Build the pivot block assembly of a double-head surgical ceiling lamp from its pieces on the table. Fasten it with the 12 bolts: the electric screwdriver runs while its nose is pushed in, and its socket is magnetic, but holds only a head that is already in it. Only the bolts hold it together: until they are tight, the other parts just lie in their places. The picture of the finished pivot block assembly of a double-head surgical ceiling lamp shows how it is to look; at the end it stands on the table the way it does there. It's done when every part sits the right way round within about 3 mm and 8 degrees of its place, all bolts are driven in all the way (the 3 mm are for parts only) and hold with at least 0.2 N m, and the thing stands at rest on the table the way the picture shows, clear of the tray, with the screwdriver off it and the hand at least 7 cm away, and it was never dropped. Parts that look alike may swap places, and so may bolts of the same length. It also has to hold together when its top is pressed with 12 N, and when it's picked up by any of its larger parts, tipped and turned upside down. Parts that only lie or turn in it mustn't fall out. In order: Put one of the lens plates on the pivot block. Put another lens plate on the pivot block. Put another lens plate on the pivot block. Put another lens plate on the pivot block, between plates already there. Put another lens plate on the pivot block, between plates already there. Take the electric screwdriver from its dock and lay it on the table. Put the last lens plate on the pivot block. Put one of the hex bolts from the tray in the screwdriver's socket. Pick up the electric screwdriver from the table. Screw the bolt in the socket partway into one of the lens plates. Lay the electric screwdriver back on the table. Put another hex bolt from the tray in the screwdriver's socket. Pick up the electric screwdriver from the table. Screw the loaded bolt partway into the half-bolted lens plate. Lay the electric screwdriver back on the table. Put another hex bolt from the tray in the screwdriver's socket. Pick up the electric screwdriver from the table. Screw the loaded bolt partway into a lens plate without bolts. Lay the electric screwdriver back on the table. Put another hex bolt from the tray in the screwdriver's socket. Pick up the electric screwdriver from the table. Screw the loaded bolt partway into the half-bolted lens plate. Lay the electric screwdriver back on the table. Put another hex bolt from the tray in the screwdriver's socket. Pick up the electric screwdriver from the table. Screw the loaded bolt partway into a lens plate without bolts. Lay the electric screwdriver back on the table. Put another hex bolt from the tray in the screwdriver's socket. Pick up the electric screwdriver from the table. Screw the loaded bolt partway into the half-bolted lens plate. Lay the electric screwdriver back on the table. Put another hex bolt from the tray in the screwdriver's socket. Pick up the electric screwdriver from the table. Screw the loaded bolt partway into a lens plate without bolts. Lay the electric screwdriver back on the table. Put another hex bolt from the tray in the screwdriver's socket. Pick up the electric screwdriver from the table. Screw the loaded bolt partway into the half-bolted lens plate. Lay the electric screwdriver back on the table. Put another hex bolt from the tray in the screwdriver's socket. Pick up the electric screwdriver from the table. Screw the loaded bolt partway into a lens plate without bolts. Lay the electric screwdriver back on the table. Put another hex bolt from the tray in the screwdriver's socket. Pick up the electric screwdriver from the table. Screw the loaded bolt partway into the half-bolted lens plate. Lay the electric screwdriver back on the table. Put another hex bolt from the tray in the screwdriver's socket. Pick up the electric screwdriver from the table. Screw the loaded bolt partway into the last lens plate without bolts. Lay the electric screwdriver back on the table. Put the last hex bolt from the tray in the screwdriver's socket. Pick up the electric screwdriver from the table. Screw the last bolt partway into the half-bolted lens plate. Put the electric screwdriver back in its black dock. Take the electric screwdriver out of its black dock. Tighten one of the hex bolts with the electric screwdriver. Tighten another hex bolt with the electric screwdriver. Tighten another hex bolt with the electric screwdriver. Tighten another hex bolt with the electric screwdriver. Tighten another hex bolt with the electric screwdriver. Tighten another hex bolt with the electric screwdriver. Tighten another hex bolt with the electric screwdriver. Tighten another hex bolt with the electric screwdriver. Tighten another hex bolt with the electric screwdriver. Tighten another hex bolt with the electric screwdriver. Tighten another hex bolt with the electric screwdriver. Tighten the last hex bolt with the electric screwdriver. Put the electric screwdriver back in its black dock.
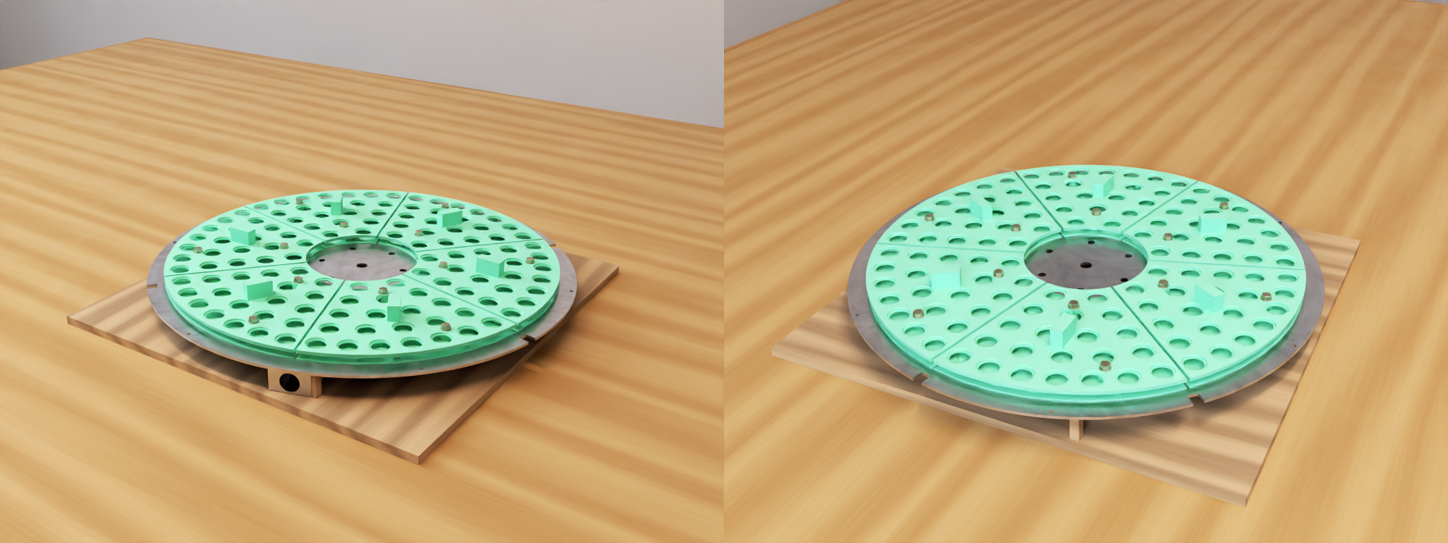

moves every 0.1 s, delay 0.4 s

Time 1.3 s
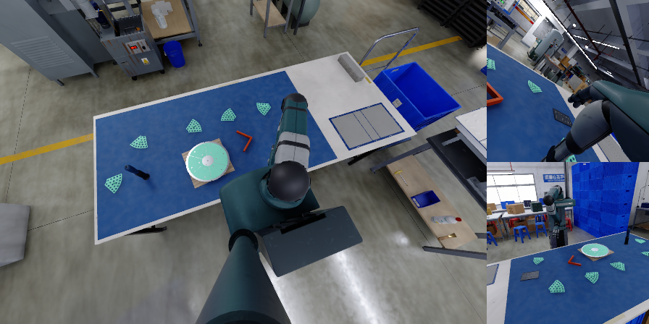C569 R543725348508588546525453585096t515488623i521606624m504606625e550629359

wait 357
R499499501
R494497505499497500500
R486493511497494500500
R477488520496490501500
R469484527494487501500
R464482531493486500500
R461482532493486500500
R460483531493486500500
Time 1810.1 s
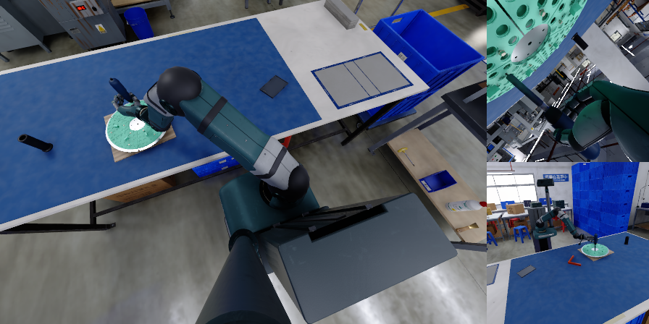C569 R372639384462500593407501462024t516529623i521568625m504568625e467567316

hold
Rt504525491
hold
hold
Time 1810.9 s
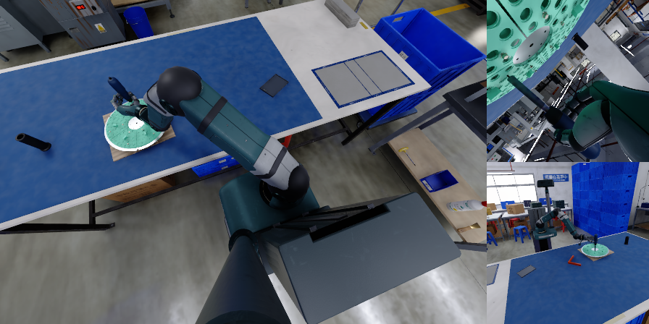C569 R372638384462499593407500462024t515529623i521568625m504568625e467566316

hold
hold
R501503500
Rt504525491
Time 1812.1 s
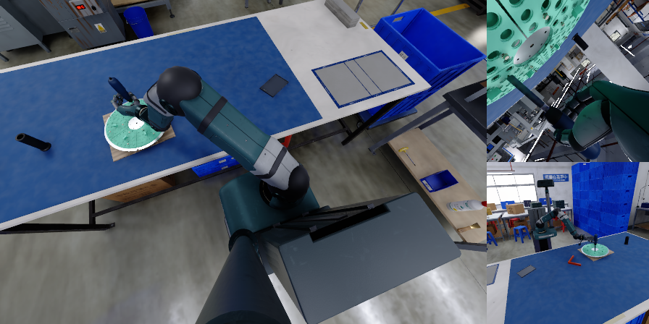C569 R372638384462499593407500462024t515529623i521568625m504568625e467566316

R500501500m500491497
R500495500e499494501
R500489500
R500487500e499487501
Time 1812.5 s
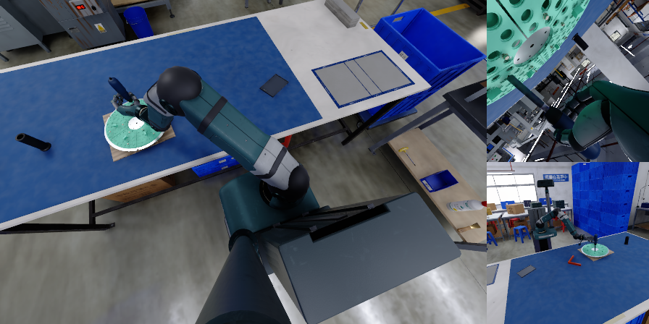C569 R372638384462499593407501462024t515529623i521568625m504568625e467566316

R501491500
Rm500493497
Rt501525491
R500498500t500525491
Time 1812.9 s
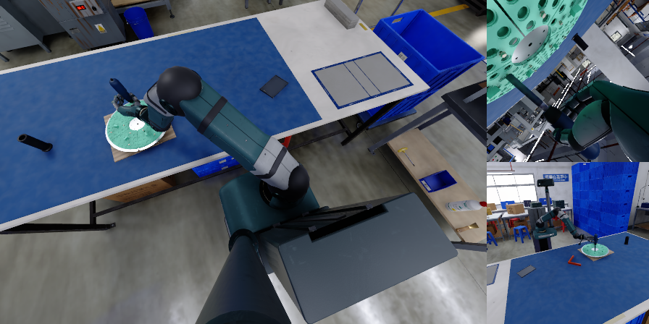C569 R372638383462500593407501462024t517529623i521568625m504568625e467566316

hold
hold
hold
hold
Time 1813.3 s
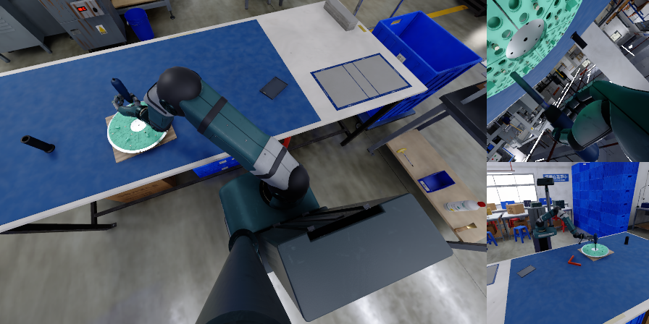C569 R372639383462500593407501462024t518529624i521568625m504567624e467567316

Rt500525491
hold
hold
Rt500525491
hold
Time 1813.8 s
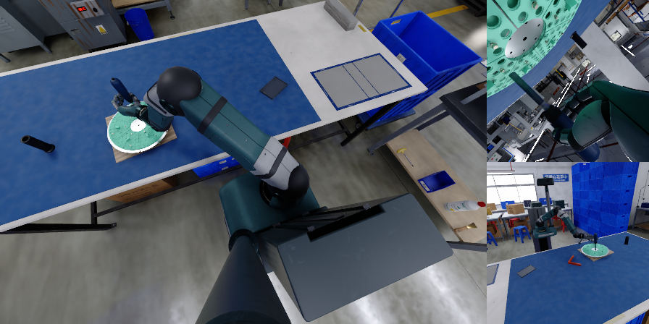C569 R372639383462500593407501462024t518529624i521568625m504567624e467566316

hold
Rt500525491
hold
hold
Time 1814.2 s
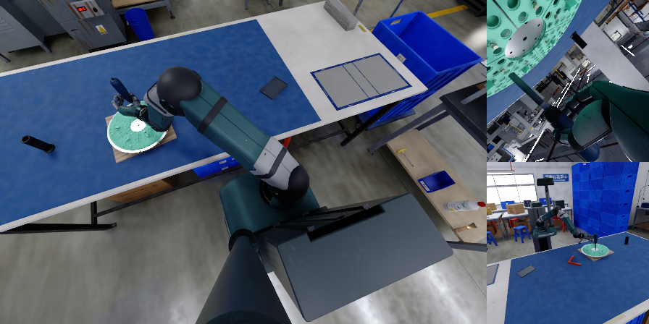C569 R372639383462500593407501462024t517529623i521568625m504567624e467566316

Rt500525491
hold
hold
hold
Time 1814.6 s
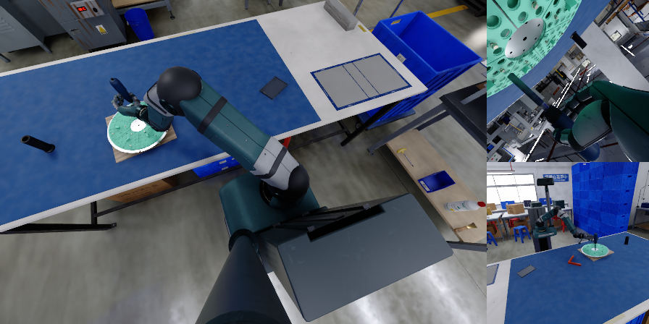C569 R372639383462500593407501462024t517529623i521568625m504568624e467566316

Rm501492497
hold
hold
hold
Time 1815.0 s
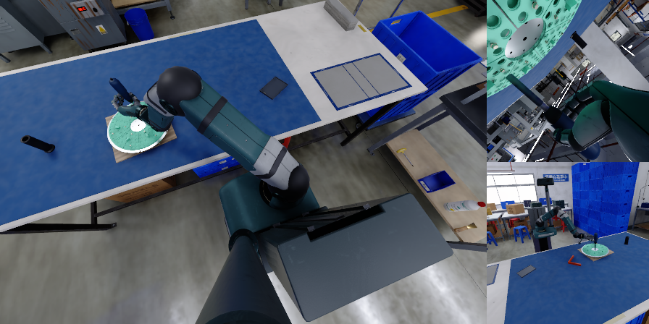C569 R372639383462500593407501462024t516529623i521568625m504568624e467566316

hold
hold
hold
hold
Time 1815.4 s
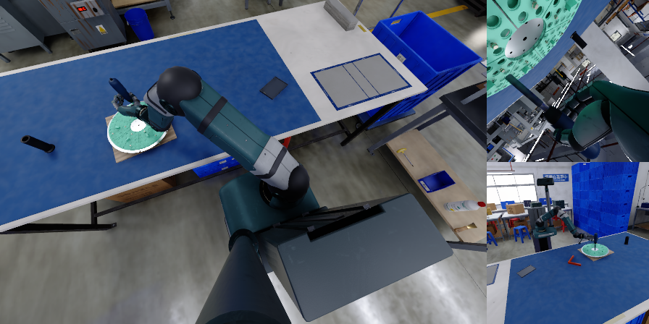C569 R372639383462500593407501462024t516529623i521567625m505568624e467566316

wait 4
R500497500
R500490499
R500481499
R501474500
R505474502498501500500
R516484506492502500500
R528495509487504500500t502525491
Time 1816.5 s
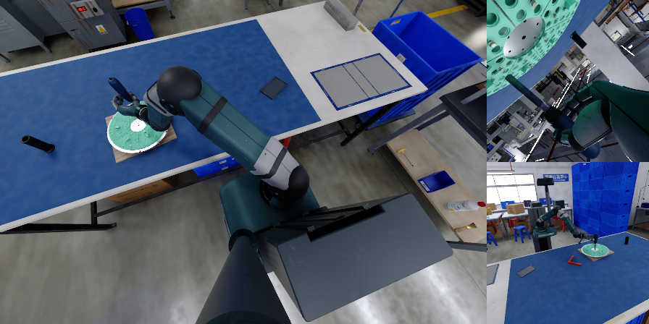C569 R372637383462500593407501462024t516529623i521567625m505568624e468565316

R535501512484506501500
R538504512482507501500
R539506512481508501500
R539505511481508501500
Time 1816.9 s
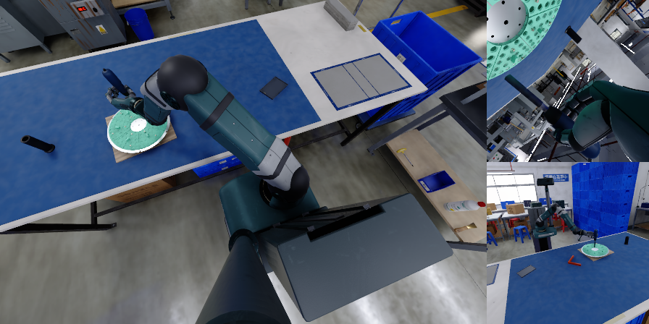C569 R375629384464504593407499464024t515529623i521567625m505568624e472558314

R538504510481509501500
R537504509481510502500
R536504508480510502500
R536504509480511502500
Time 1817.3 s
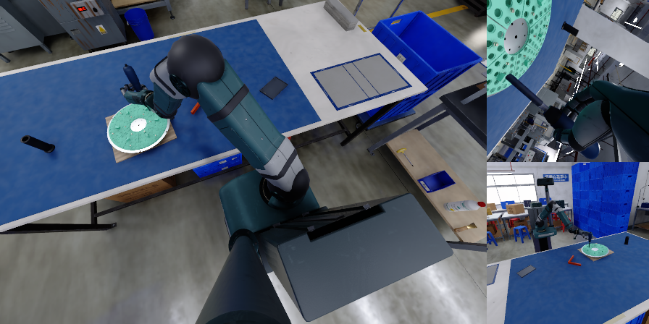C569 R390631388472527592404490474024t516529623i521567625m505568624e481550314

R536504508480512503500
R535504508480513504500
R535505507480514503500
R535506506481514503500
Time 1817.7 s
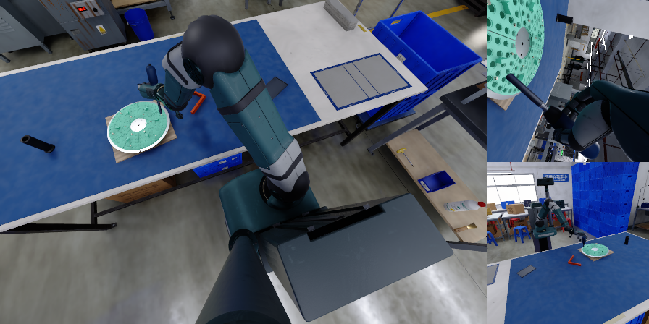C569 R406634391483552584402482491024t516529623i521567625m505568624e489544313

R536505505481515503500
R536505504481516504500
R536505503481517504500
R537506501482518504500
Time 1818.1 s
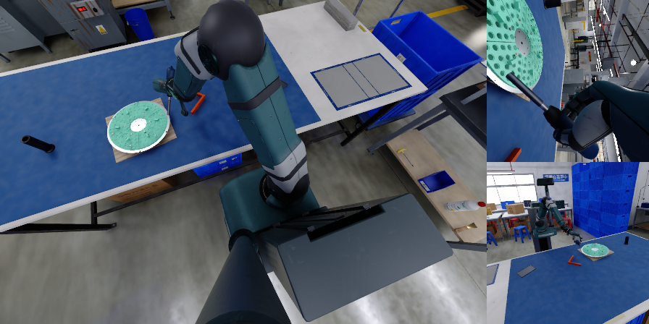C569 R421638393494574567404478515024t516529623i521567625m505568624e496539312

R538507500483518504500
R539508500484518503500
R540508498485518503500
R541509496487518503500
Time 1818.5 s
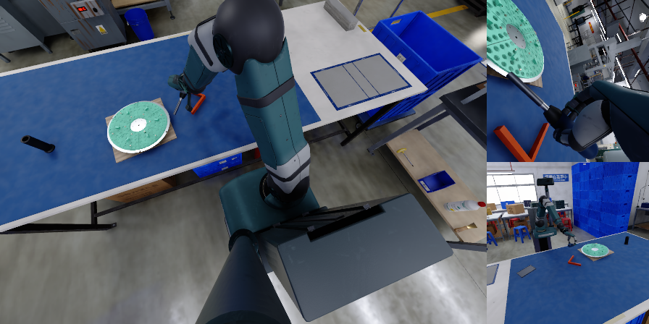C569 R435641393502589545412481543024t516529623i521567625m505568624e502536312

R544510493489517503500
R544511493490516502500
R538515494492513501500t503525491
R530519496494511501500
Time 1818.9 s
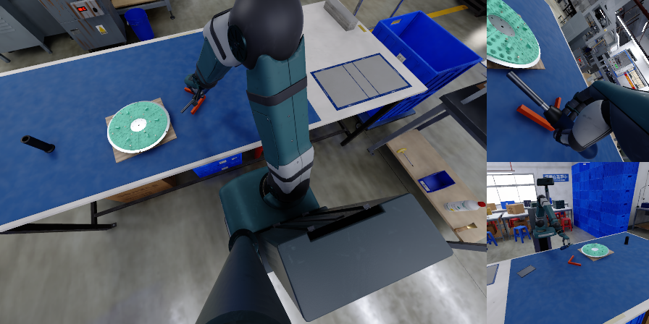C569 R451645392505598521427489568024t516529623i521567625m505568624e508534311

R521525497496507501500
R513526499498504500500
R506521500
R503514500
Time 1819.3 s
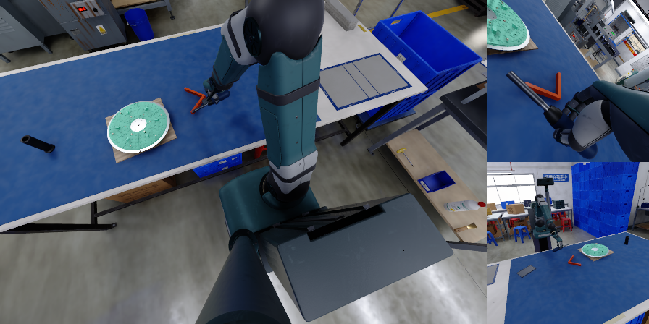C569 R468650388504600506445498584024t516529623i521567625m505568624e512533311

hold
R501502500
hold
hold
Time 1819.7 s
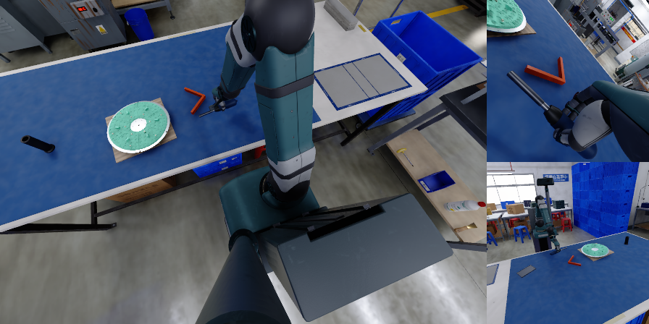C569 R473661386504600501451501587024t516529623i521567625m505568624e511536316

hold
hold
hold
hold
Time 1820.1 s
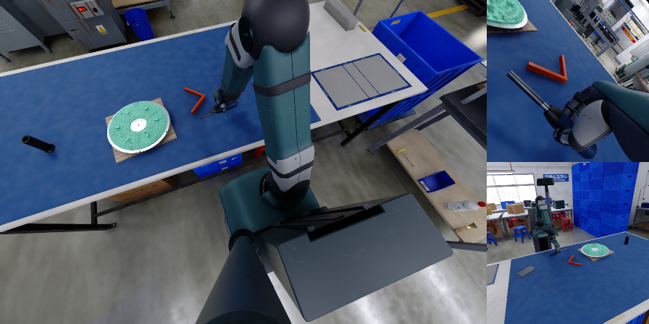C569 R474663386504600501451501587024t516529623i521567625m505568624e511537318

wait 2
R500503500
R500510500
R499514501
R499515501
R499512500
R500508500t503525491
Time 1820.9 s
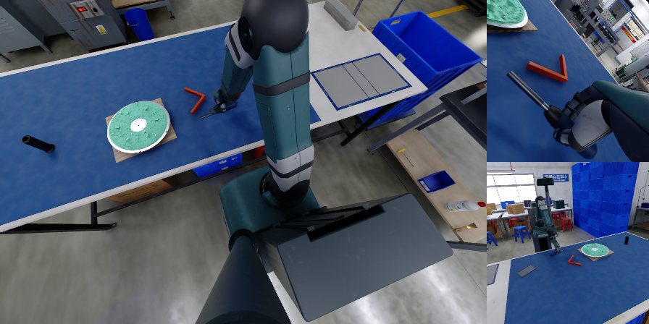C569 R473664386504600501451501587024t516529623i521567625m505568624e510537318

R500505500
R501505500
R500506500
R500506500
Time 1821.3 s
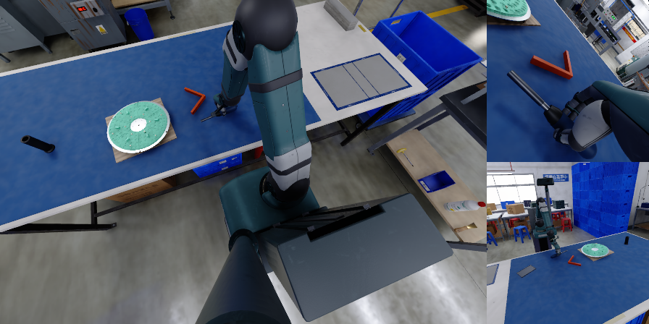C569 R473670386504600501451501587024t516529623i521567625m505568624e508541323

R500505500
R500505500
R500504500
Rm499492498
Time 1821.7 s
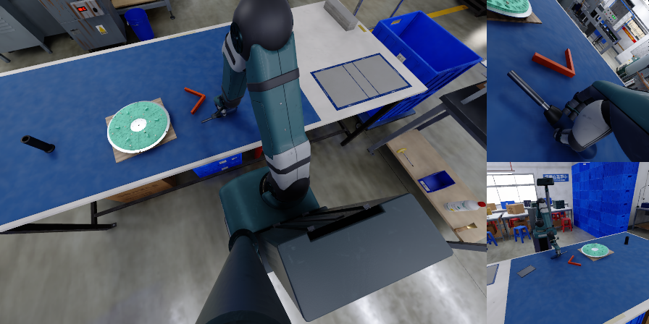C569 R473673386504600501451500587024t516529623i521567625m505568624e507542325

hold
hold
hold
hold
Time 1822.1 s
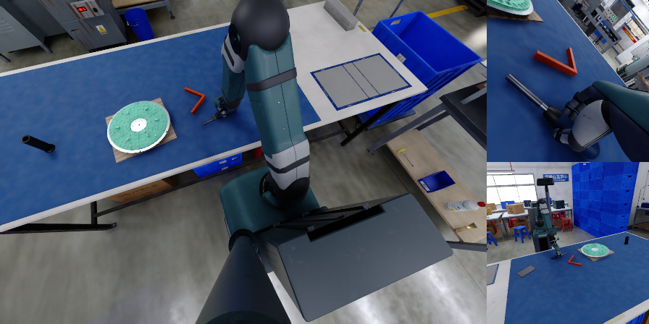C569 R473674387504600502451500587024t516529623i521567625m505568624e506543326

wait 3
R501502500t502518494i500487496m500495498
R501502500500500500500t500505499i500496499m500498500
Rt500499500i500501500m500501500
Rt500497500i500504500m500504500
Rt499494500i500505500m500506500
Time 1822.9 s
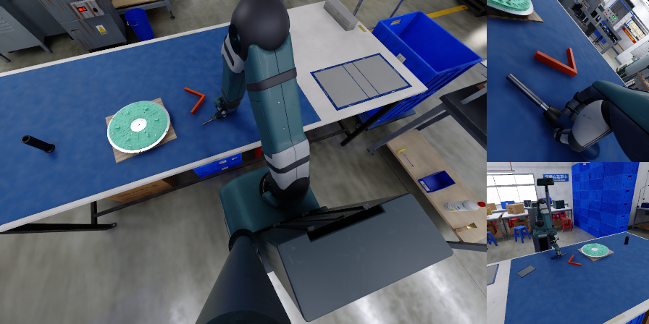C569 R473674387504600502451500587024t516529623i521567625m503568624e506543326

Rt499483500i499516500m500513500
Ri500512500
Rt499490500i500508500
Ri500501500
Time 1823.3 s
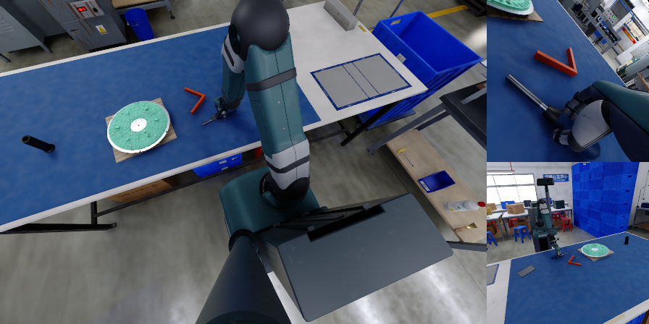C569 R473675387504600502451500587028t517526624i521569625m503569625e506543326

hold
R500499500t500498500i500502500m501502500
R500497500i500502500
R500493499m501502501
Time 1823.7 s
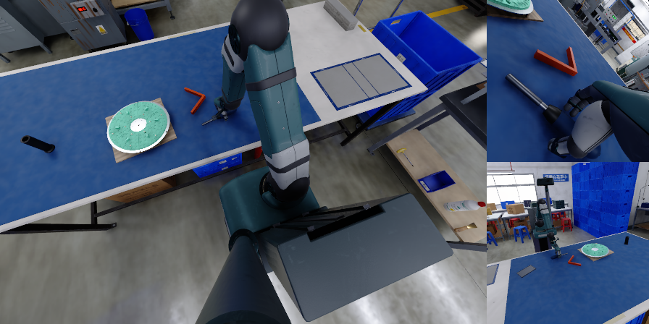C569 R473675387504600502451500587056t516511624i521583625m503582625e506543327

R500486500
R500481500
R500477500
R500478500
R500486500
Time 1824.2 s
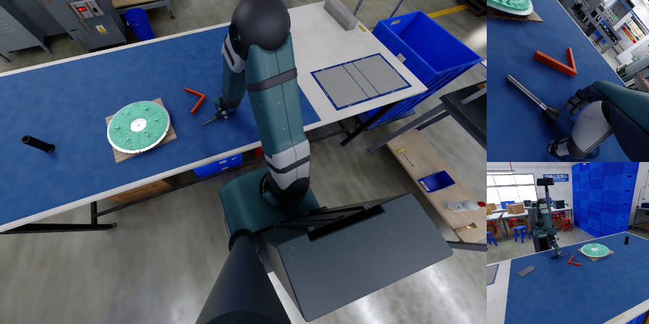C569 R473674386504600502451500587060t515510624i521584625m504584625e507543325

hold
hold
hold
hold
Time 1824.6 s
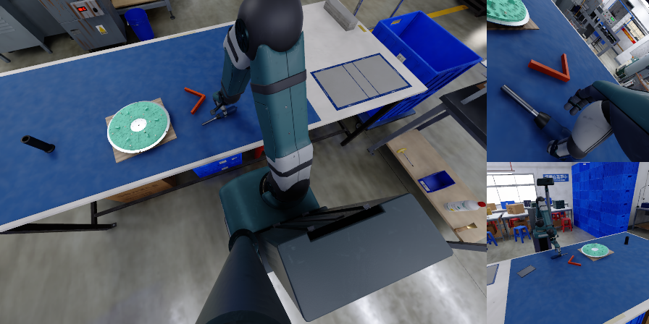C569 R473665386503600502451500587060t515509624i521584625m505585626e510538320

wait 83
Rt500499501i500501500m500501500
R504498504500501500500t500490501i500510500m500510500
R510496510499504500500
R520496520499507500500
R529498529498510500500
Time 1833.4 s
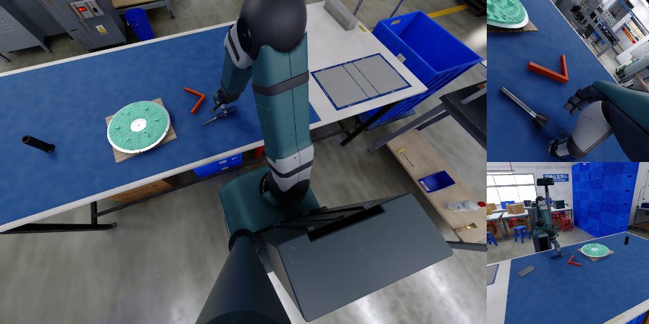C569 R473664386504600502451500587060t515509624i521584625m505585626e510537319

R537500535498512500500
R542501536498512500500
R545500534498512500500
R547500533497512500500
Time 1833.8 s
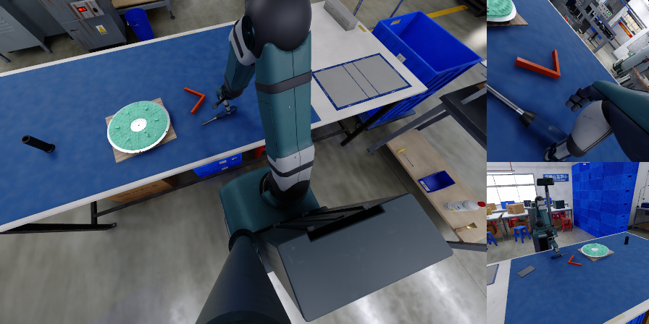C569 R479662392503600500457501590079t515500625i521594625m504594626e512537320

R549500531498512500500
R550501528498512500500
R550501526498512500500
R551501525498512500500
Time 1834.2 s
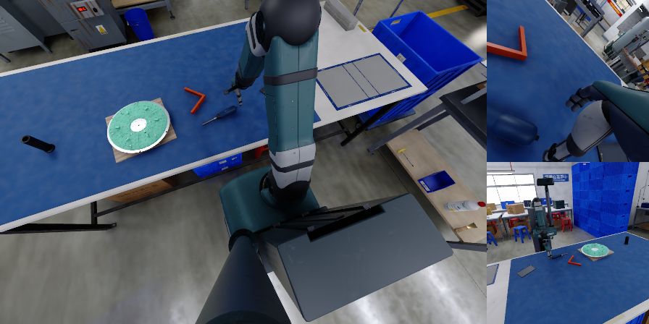C569 R495663406503600496474505596080t515499625i521594625m504594626e517540326

R549502523498511500500
R546503519499510500500
R537510514499508500500
R526517510500505500500
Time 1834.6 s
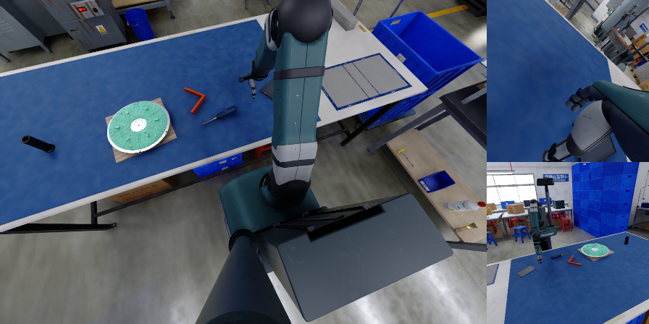C569 R515663417501600492491508599080t515499625i521594625m504594626e525544332

R515520506
R507517503
R502510501500500500500
hold
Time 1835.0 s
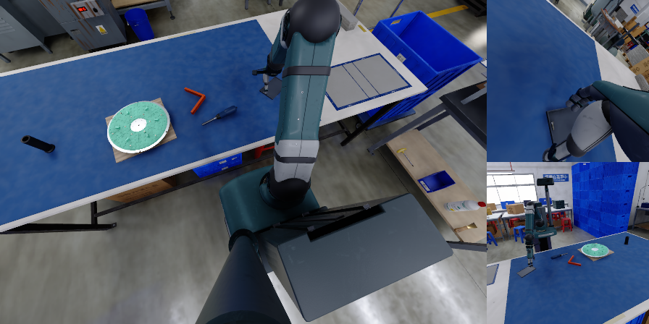C569 R531666425499599489504511599080t515499625i521594625m504594626e532548337

hold
hold
hold
hold
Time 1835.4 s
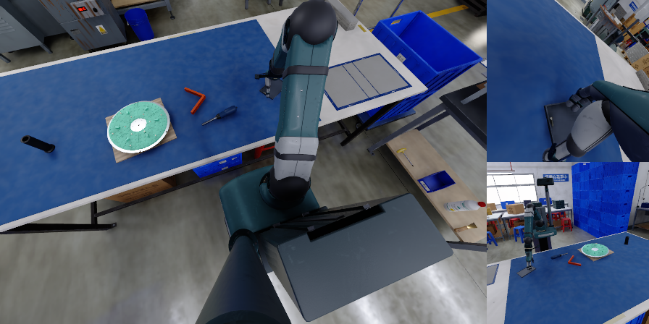C569 R534672426499599489506511599080t515499625i521594625m504594626e533552342

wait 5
R500499500
R500493499
R499487497499500500500
R495485488496499500500
R490487480494498500500
R488491478493498500500
R489496479493498500500
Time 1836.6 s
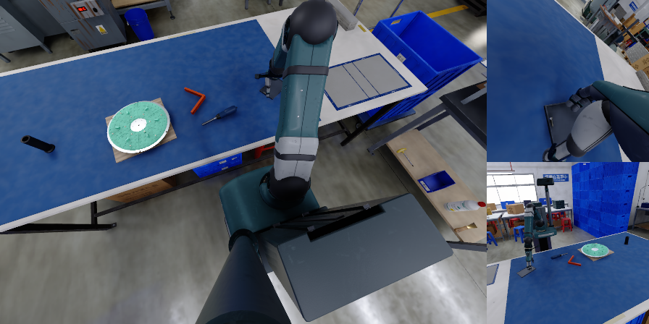C569 R534671425499599489506511599080t515499625i521594625m504594626e533552341

R493502486495499500500
R496504493497499500500
R498504497
hold
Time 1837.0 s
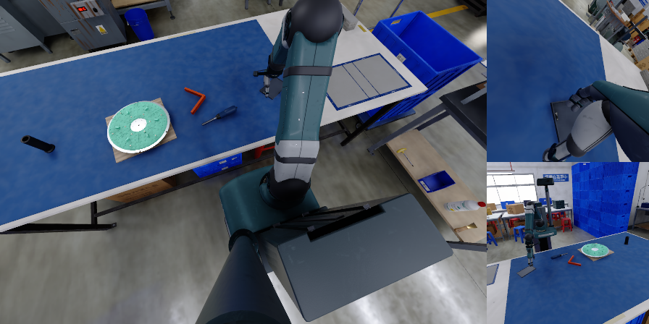C569 R531665419499598483503518598080t515499625i521594625m504594626e532547336

hold
hold
hold
R500503501
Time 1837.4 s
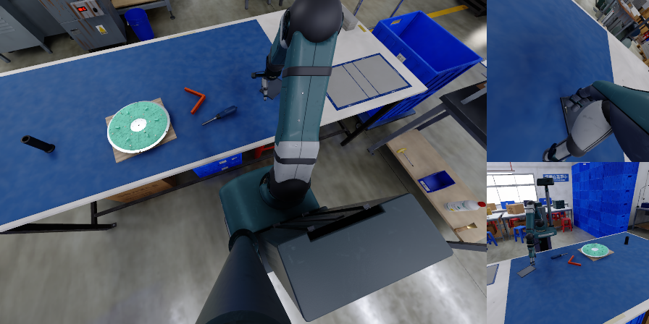C569 R529667414500597477502523597080t515499625i521594625m504594626e531546335

R500507501
R500510501
R500510501
R501508500
R501505500
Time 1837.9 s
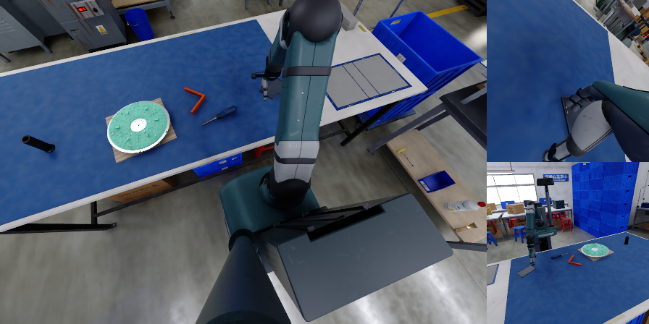C569 R528667414500597477502523597080t515499625i521594625m504594626e531547336

R500503500
hold
hold
hold
